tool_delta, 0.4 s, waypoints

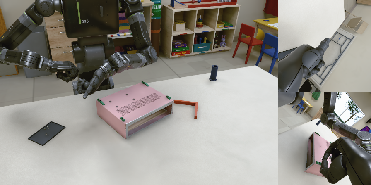R -313 578 1065, 39 92 9, 83 -39 41, 0, tips 17 39 106, 19 51 108, 7 45 63, -10 43 56, -22 42 51. L -264 485 864, -89 -28 -36, 7 -87 49, 0, tips 66 -95 80, 21 -42 77, 5 -34 70, -11 -32 68, -29 -46 76. Base. Camera 792, 0 52 85, 100 0 0

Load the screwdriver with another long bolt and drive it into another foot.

R493512512499500496500t500504498i501495496m500500500r500500500l501499500 L500500500501500499500t499499500i500499497m500498495r500499496l500500499 B500500500
